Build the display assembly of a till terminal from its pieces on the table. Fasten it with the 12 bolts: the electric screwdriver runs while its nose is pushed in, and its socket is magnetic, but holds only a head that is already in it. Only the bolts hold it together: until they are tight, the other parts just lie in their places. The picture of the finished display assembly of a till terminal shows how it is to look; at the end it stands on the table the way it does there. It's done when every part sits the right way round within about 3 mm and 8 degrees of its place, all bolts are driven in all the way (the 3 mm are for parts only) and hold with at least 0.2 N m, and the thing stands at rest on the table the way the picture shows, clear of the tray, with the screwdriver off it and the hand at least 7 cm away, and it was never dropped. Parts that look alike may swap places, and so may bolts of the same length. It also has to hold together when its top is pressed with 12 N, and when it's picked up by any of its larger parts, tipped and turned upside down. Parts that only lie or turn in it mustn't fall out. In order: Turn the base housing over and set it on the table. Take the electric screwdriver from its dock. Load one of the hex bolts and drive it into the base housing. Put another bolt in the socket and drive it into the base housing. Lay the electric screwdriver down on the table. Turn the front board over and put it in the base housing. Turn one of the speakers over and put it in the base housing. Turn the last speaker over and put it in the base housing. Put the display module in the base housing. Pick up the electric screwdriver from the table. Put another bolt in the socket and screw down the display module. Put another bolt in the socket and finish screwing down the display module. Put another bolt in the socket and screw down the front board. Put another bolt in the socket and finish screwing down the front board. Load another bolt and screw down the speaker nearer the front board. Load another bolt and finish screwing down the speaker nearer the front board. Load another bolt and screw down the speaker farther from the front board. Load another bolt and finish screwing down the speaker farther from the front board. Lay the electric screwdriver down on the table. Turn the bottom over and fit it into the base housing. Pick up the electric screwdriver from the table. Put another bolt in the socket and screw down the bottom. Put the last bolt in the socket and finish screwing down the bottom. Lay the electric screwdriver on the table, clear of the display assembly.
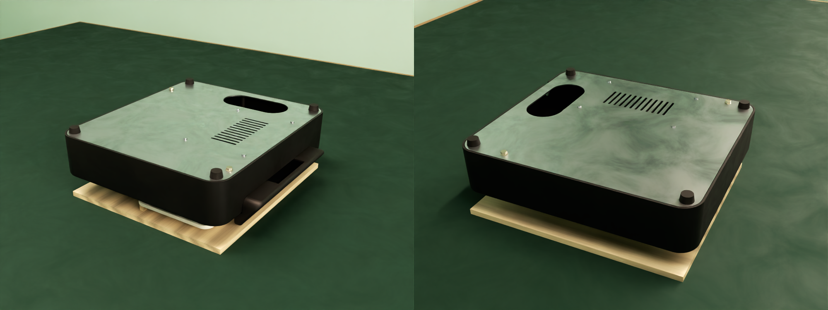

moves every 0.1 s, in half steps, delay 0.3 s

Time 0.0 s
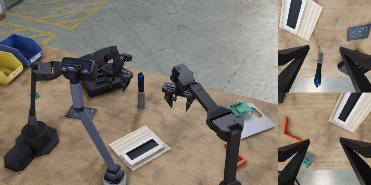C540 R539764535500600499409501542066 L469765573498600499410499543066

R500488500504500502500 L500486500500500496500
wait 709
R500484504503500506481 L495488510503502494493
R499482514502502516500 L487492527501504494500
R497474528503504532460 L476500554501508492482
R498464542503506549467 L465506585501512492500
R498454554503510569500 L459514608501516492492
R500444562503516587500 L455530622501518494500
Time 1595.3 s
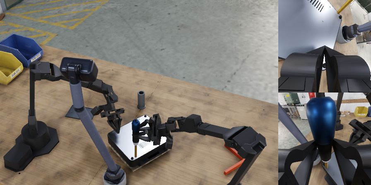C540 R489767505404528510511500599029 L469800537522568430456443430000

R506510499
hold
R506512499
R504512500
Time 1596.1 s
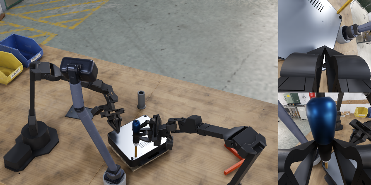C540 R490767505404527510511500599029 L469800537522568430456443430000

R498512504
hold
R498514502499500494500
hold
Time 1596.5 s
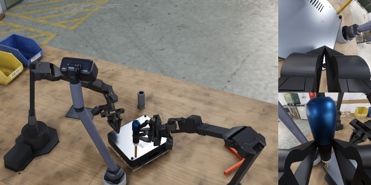C540 R489767505404527510510500599029 L469800537522568430456443430000

R498514504499500494500
R498514504499500494500
R498514504499500492500
hold
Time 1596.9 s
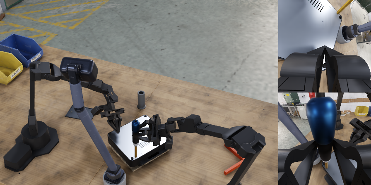C540 R489768505405529510511501599029 L469800537522568430456443430000

R498514502
hold
R502514502498500496500 L506486501
R502514502 L506494501
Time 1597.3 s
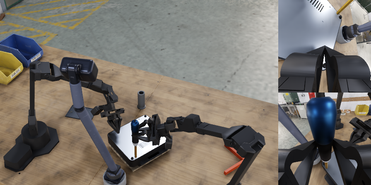C540 R488768506405530510511501599029 L469800537522568430456443430000

L508504501
L508510501
L506512501
L500512500
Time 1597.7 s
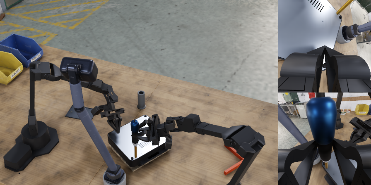C540 R488768506405530510511501599029 L469800537522568431456443430000

L496512500500498500500
hold
L498506502
L498504502
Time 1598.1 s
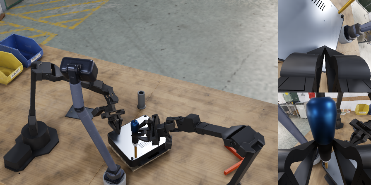C540 R488768506405530510511501599029 L470803537523568431455444430000

hold
hold
hold
hold
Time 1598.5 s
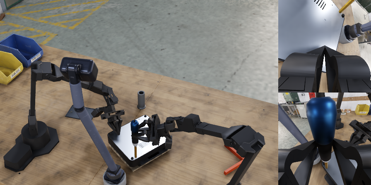C540 R488768506405530509510501599029 L470803537524568431456444430000

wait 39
R502500500502500498500 L500498502
R502482496506502503500 L502492502502500498500
R501462494507502507500 L504488502502500496500
R496444496511500509500
R494436495511500511500
R496430496
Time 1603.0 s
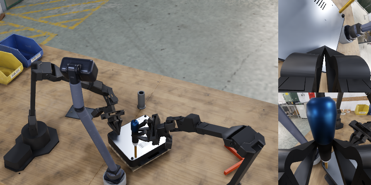C540 R488767506405530510511501599029 L470803537524568431456444430000

R498426498509500511500
R498436496507498507500
R502438498506498505500 L504470502
R504428500 L506444505503500492514
